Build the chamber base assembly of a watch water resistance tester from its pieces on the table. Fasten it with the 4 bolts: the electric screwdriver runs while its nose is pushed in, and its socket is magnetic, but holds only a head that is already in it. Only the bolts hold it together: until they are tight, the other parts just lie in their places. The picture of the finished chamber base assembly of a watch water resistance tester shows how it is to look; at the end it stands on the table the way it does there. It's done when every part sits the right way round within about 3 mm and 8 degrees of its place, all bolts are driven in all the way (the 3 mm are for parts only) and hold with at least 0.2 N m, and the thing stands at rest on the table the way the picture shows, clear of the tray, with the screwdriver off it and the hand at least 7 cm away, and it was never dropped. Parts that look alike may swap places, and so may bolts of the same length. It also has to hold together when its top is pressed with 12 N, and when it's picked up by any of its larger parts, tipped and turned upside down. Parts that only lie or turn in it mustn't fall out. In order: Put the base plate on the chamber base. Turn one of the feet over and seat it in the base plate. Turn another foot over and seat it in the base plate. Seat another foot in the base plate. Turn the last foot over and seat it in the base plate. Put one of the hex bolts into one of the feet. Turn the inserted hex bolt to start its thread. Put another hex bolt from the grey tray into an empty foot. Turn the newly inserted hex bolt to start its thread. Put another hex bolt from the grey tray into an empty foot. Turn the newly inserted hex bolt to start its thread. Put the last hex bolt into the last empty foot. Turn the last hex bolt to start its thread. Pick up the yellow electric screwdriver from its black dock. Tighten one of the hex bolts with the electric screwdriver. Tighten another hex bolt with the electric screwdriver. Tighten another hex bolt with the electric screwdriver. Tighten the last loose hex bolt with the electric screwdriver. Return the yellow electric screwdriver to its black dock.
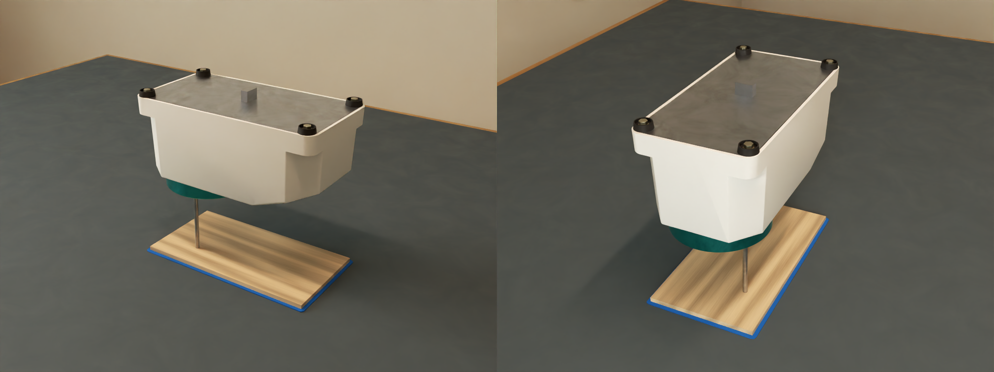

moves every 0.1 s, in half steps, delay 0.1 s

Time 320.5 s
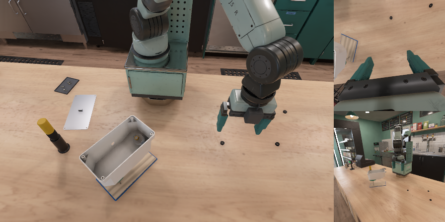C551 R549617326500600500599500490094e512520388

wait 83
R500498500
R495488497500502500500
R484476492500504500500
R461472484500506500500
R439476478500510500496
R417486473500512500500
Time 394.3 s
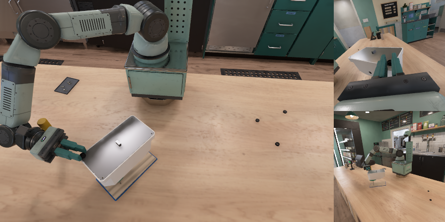C551 R437637319596506471471500404017e410575385

R500504500
R500504500
R500500500
hold
hold
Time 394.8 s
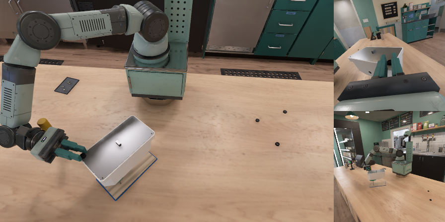C551 R437637319596505471471500404017e410575385

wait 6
R500500500500500500514
R500500500500500500510
hold
hold
hold
hold
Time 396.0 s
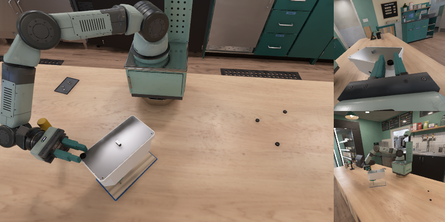C551 R437637319596506471471500404027e410575385

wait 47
R501496498
R501480498
R505462498499498502500
R521446499502494505500
R544440502503488508505
R572448504503484513500
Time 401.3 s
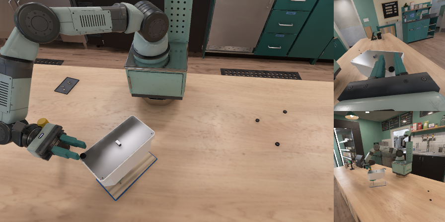C551 R439630318596507473473499404027e411568385

R595462504503480515500
R605478505504478518500
R606490508502478517500
R609498511502476519500
R608506517501474521500
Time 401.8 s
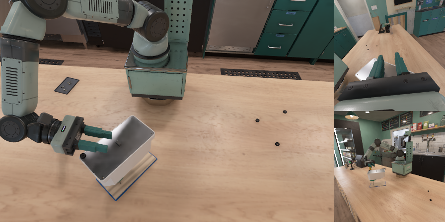C551 R464621320597521490490499400032e424550380

R605508518500472522500
R606510521499472524500
R602514521497472523500
R598518524497470523505
R597520530494470524500
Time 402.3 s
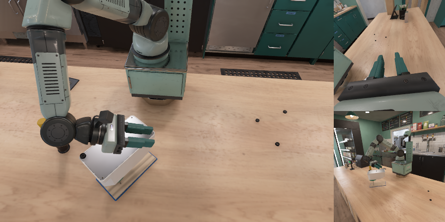C551 R490623324591539512513499401032e442540373

R592520532493472523503
R594522532492470525500
R590524531492470525500
R588524530489470521500
R583524531487470520500
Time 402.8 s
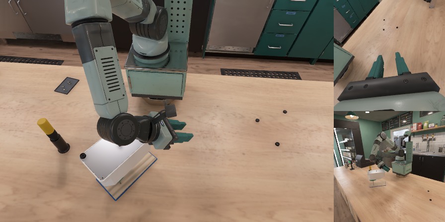C551 R515629332574559532540500408035e462534368

R584524534487470520500
R584526534486470522504
R581526535485472520500
R584526539484472519500e573496502
R581528539482470518500
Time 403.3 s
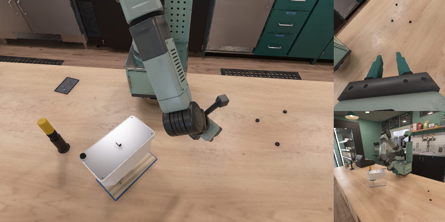C551 R540636342548577542566500425039e483532366

R584530539480470517500
R583530540481472515500
R584530543482472513503
R584534546480470512500
R582538547478470511504
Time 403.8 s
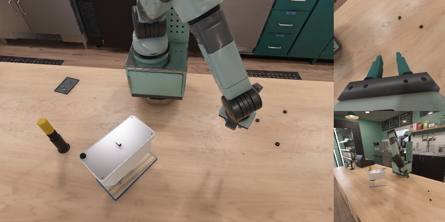C551 R560643352526589538583500444039e506533369

R581540548477472510500
R581540553478472509500
R582542556478472507500
R581546557478472507500
R576550557479474505505
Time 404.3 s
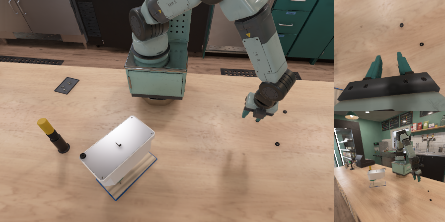C551 R584655367507597523596500471043e531538378

R574554556480476503503
R571558555481480502500
R564562551484482501500
R552566547487484500500
R536562534488486501500
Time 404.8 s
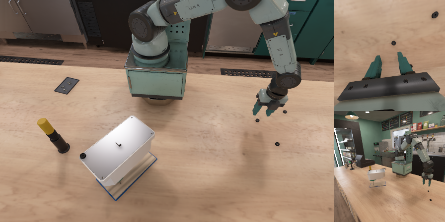C551 R604670382500600507600500492046e553549393

R522552523491490500500
R509538509
R504520502498498499500
hold
hold
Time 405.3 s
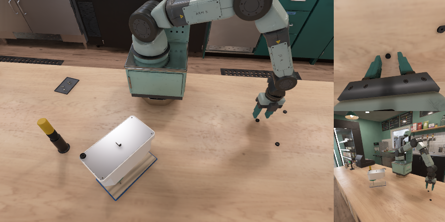C551 R609682387500600500600500499046e562558399

hold
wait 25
R499502502500500500495
R496504503
R494508504500500500495
R495508502500500500495
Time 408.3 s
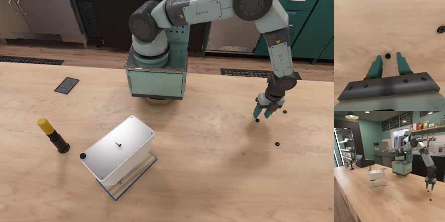C551 R609682387500600500600500499041e562558399

R496510503
R498510504500498500495
R498512504
R497512501500500500500
R497512501
